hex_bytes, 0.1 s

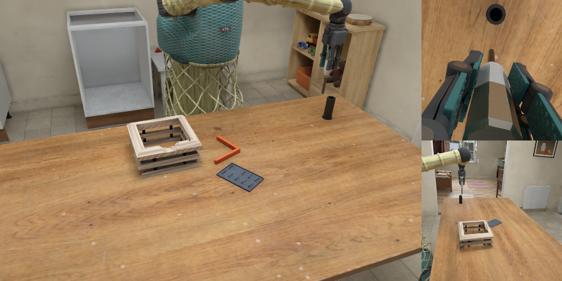R 513 535 1455, 0 100 0, 38 0 -92, 31. Base. Camera 816, 1 54 84, 100 -1 0

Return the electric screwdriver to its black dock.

8B47E88017FC7FD796FF5800800800
